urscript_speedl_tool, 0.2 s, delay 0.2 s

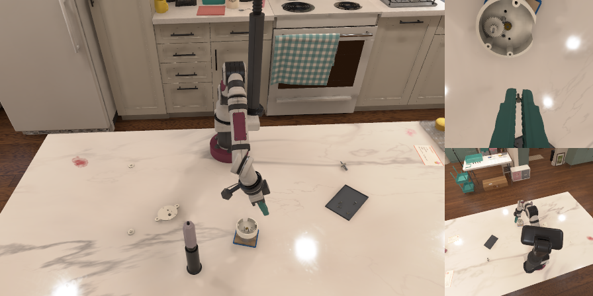R 120 852 703, 32 94 13, -12 -9 99, 6. Camera 964, -1 64 77, 100 2 0

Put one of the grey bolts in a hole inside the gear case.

speedl(in_tool([0.092, -0.008, 0.032, -0.01, 0.24, -0.57]), a=5)
rq_move(254)
